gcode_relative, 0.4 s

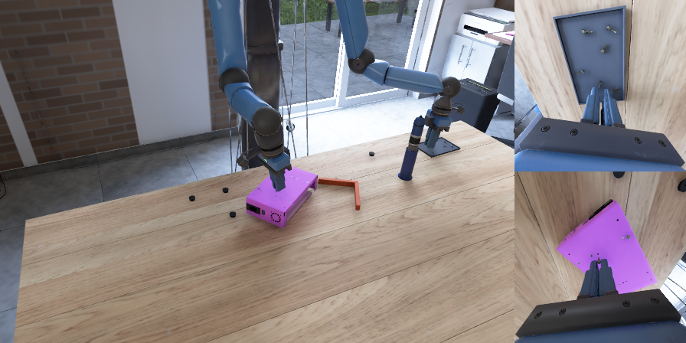R 517 -200 864, -3 21 -98, -98 -19 -1, 6. L 395 489 792, -1 -5 -100, 97 -25 0, 10. Base. Camera 1356 -606 1547, -77 31 -56, 37 93 0

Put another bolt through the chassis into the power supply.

T1 G91 G1 X0.4 Y0.1 Z-2.1 A0.0 B0.0 C0.0 S0.0
T2 G91 G1 X-0.9 Y-0.2 Z-2.2 A0.0 B0.0 C0.0 S9.8
